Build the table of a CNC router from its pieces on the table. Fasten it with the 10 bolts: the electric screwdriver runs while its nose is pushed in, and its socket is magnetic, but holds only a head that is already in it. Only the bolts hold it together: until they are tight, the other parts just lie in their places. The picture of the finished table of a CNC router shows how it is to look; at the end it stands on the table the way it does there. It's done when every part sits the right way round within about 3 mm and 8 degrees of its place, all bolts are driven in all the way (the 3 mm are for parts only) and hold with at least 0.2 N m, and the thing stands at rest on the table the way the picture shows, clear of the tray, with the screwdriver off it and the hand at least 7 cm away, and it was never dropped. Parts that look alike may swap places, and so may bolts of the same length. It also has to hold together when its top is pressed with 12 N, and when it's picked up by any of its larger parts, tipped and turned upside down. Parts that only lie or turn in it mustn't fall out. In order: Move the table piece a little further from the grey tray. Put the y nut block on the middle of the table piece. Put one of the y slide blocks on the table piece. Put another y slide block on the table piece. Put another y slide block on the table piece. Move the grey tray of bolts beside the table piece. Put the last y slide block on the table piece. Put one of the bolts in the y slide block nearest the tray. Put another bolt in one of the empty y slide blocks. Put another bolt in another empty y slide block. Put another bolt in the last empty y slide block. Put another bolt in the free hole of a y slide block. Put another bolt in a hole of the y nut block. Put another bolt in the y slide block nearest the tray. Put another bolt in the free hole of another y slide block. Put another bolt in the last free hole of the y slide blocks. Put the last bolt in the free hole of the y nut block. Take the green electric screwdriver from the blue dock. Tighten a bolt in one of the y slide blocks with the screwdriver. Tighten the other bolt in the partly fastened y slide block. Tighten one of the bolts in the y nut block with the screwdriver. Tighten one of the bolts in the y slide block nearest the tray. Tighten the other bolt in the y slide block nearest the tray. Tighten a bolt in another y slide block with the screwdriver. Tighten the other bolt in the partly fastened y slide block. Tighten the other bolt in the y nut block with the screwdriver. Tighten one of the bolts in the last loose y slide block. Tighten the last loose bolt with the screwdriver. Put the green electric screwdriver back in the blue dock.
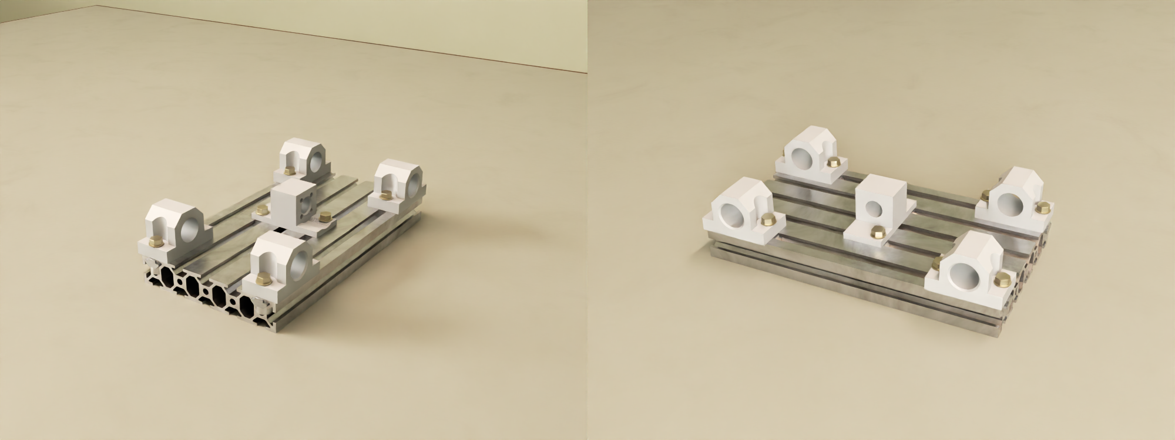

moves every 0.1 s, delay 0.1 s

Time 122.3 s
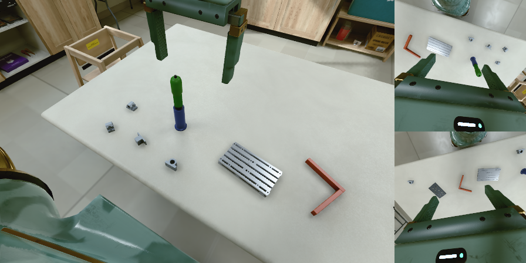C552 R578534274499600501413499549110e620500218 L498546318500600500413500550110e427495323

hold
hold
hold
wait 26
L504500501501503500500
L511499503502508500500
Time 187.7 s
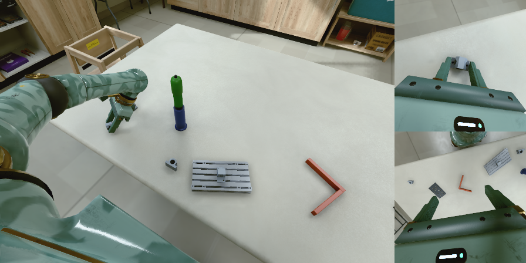C552 R578534274499600501413499549110e620500218 L415645368443577470454500589041e420569326

L499485499
L499477499501499500500
L501473498503498499500
L509468493505498497500
L519464486506497496500
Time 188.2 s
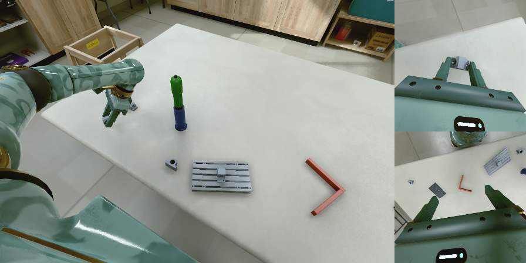C552 R578534274499600501413499549110e620500218 L416634367445579473453497588041e414564326

L523463481506498496500
L524464479505500495500
L525466478503502494500
L525467477501505494500
L528468476500508494500
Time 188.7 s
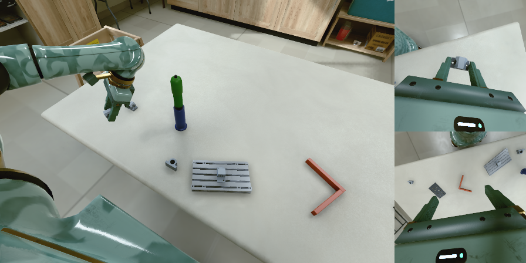C552 R578534274499600501413499549110e620500218 L429615357452586483454492588041e402552322

L531468476500511494500
L533470476500514494500
L535474475499518493500
L539480475498521493500
L544487476499524493500
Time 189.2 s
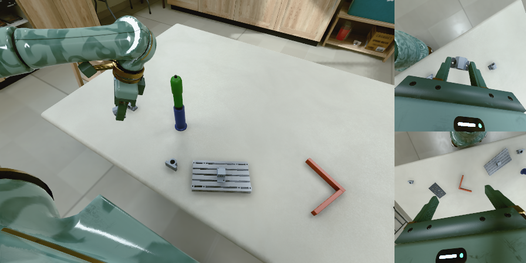C552 R578534274500600501413499549110e620500218 L447600345460592495479496598041e400546322

L543496479499527494500
L540503482500529494500
L537511485501529494500
L534518488502529495500
L532522490502529496500
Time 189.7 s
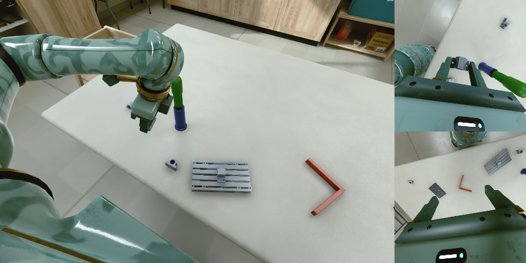C552 R578534274500600501413499549110e620500218 L469601335472595514530495595041e411550328

L531524492504529497500e517536498
L529525493505529499500
L528526494507530500500
L527526494508529501500
L525527494509529503500
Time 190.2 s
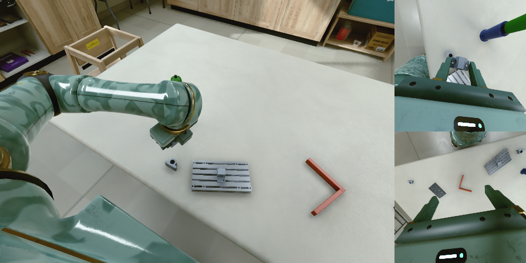C552 R578534274499600501413499549110e620499218 L487616331488593535579487560041e422572326

L524525495510528505500
L524524495511527506500
L522522496512525507500
L519520497513523509500
L515518498512520510500
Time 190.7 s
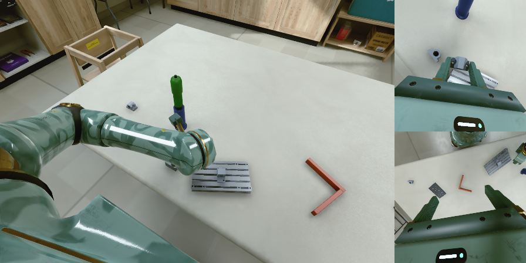C552 R578534274500600501413499549110e620499218 L499628329498583556599492514041e431586320

L511516498510517509500
L506515499506511506500
L502515500503505502500
L500511500
L499505499
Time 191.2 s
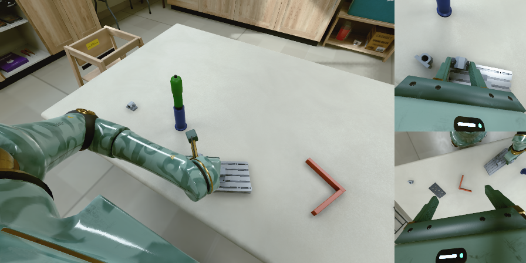C552 R578534274500600501413499549110e620499218 L503637329501577564600501496041e434588319

hold
hold
L500499500
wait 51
L500500500
L500503501499499500500
L500506502499499499500
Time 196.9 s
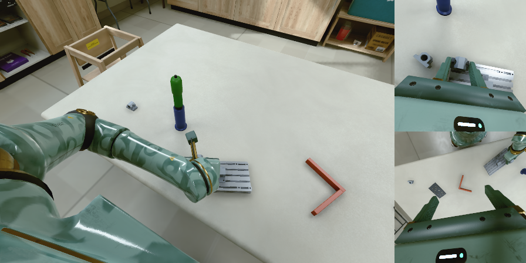C552 R578534274499600501413499549110e620499218 L503637329501577564600501497041e434588319

L500507502
L500505501
L500503500
hold
hold
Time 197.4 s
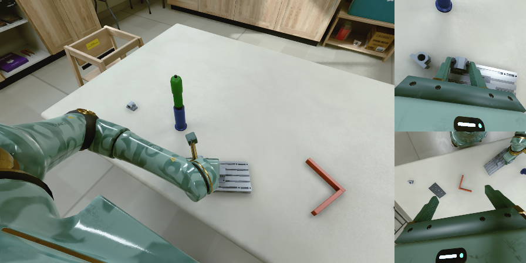C552 R578534274499600501413499549110e620499218 L503640330501577564600500497041e434588319

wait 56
L500500500500500500514
L500500500500500500513
hold
hold
hold
hold
hold
hold
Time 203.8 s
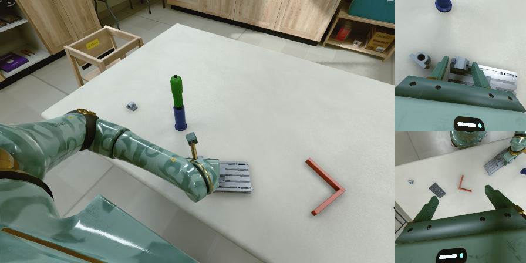C552 R578534274499600501413499549110e620499218 L503640330501577564600500497054e434588319

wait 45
L500496499
L499488500
L498480501500498498500
L497476503501494493500
L493479507502491487500
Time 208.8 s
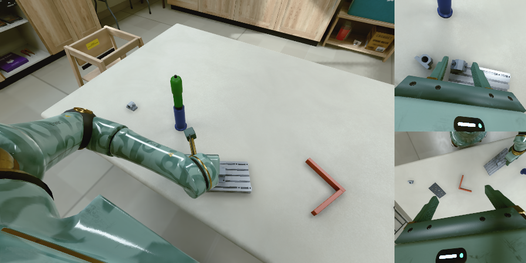C552 R578534274499600501413499549110e620499218 L502634330502577564600497500054e433587319

L487485514504487482500
L482490520506486478500
L477491525508486476500
L473490528511489476500
L471490532514491476500
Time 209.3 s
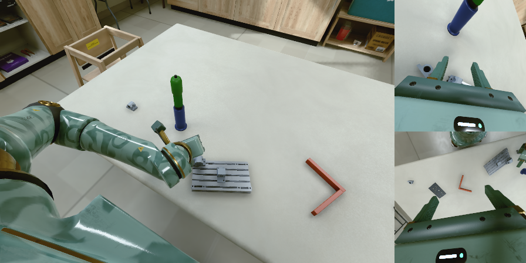C552 R578534274499600501413499549110e620500218 L493626340514566574589459521054e418581318

L469490534517494478500e465475492
L467489536521498481500
L466488534522503486500
L465488532523506492500
L465490531523509498500
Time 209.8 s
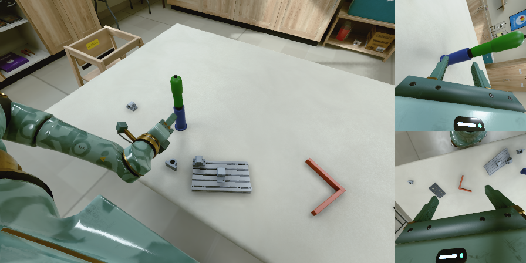C552 R578534274499600501413499549110e620500218 L473620360529524592567426498054e397566312

L466493531521512504500
L467496532517514510500
L466500534514515517500
L467504532510515522500
L468507530505514524500
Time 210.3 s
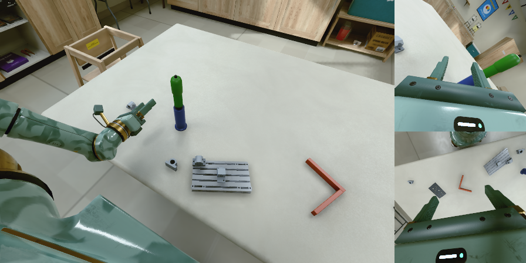C552 R578534274499600501413499549110e620500218 L456619376549506587574444462054e391559310

L469510528500512526500
L470511526496510528500
L471512524493507528500
L471513523491504528500
L474514520490501526500
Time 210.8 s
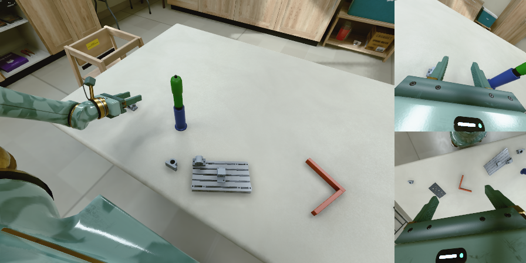C552 R578534274500600501413499549110e620500218 L439626392553541574584486448054e388549309

L481516514490500522500
L489517508493500515500
L495518503496500507500
L498514501
hold
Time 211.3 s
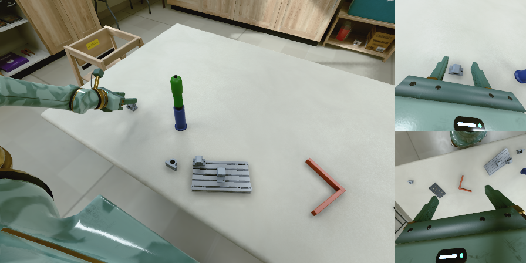C552 R578534274500600501413499549110e620500218 L433635397541560569586500449054e390551311

L499501499
hold
hold
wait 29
L500501500
L499506500500500501500
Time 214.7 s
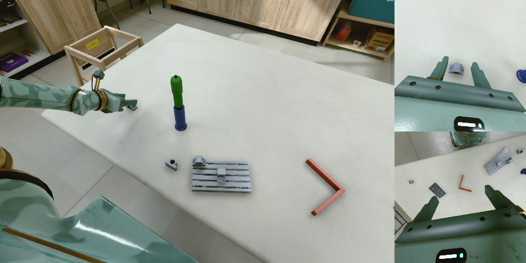C552 R578534274499600501413499549110e620500218 L433635397541560569586500449054e390551311

L498512500e506504506
L499515499
L500514499
L500514499
L499511500
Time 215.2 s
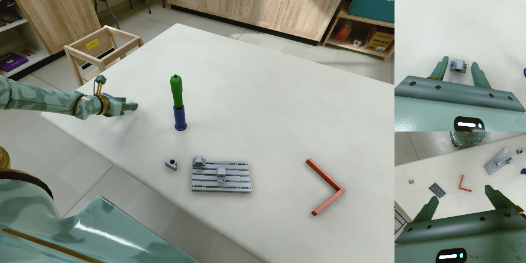C552 R578533274499600501413499549110e620499218 L433641396541560569586500449054e393554313

L499506500
L500502500
hold
L500499500499500500460
L500499500499500500460
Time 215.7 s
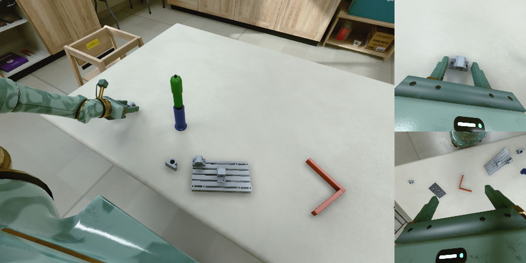C552 R578533274499600501413499549110e620499218 L433644396541560569586500449054e395556315

L499499500500499500460
L500500499501500500490
L500500499500500500490
L500500499500500500490
hold
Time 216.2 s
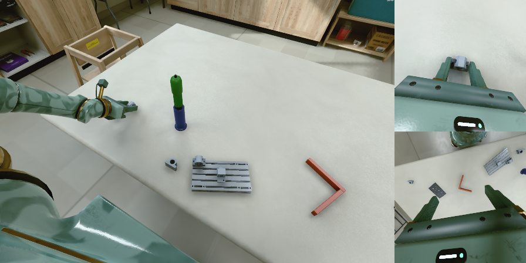C552 R578533274499600501413499549110e620499218 L433644396541560569586500449041e395556315

hold
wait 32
L500498500
L500493501
L500485502
L500479500
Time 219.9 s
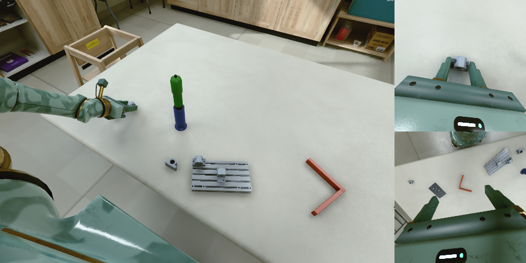C552 R578533274499600501413499549110e620499218 L432643396540560569586500449041e394555314

L500475499
L500471500500500500500
L500469500
L501469500
L502472500e493484493
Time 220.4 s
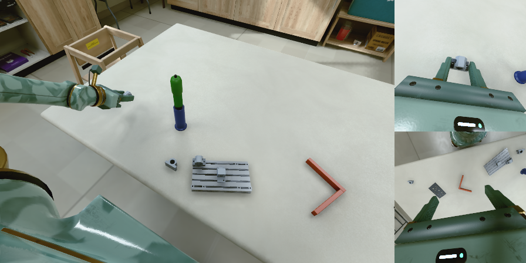C552 R578533274499600501413499549110e620499218 L432629397540560569586501449041e388548310

L502479500
L501487499
L501495499
hold
hold
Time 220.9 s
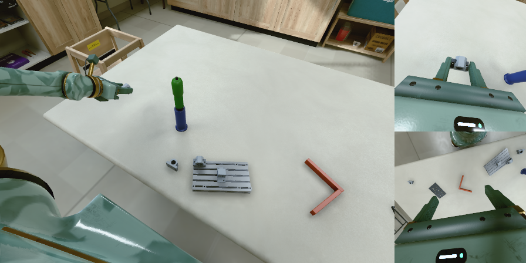C551 R575533276499600501414499550110e616498219 L431619401542560568585500447041e384542312

hold
hold
hold
hold
hold
Le502494503 B498498500
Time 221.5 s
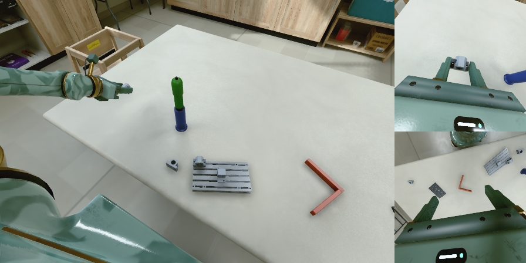C553 R576536273499600501414499550110e618501216 L433623399542560568585500447041e385546309

B491493500
B482485500
B476479500
B475479499
B480483499
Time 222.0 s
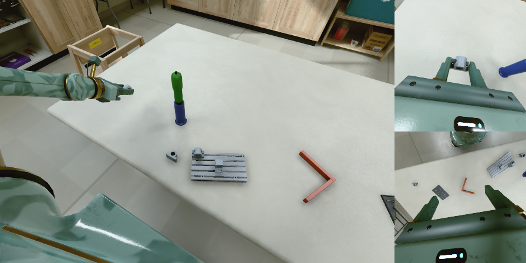C552 R577537271499600501413499550110e619501217 L433623396541560569586501449041e386545309

B489491500
hold
hold
hold
hold
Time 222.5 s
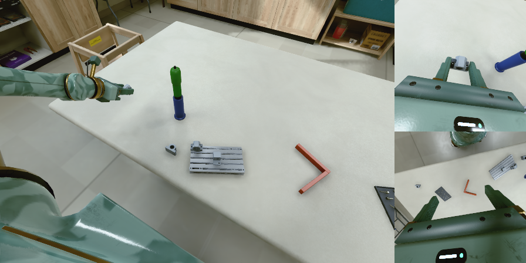C553 R580534272500600501413499549110e622498216 L435620396540561569586501449041e389542307

hold
hold
hold
hold
hold
hold
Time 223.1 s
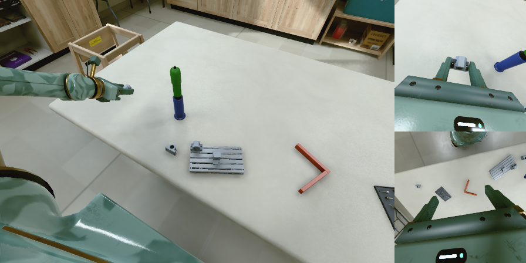C553 R580534272499600501413499549110e622498216 L435620396540560569586501449041e389542307

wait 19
L501499499
L506499494502501498500
L512498488504502495500
L520496480507502491500
L528493473509503488500
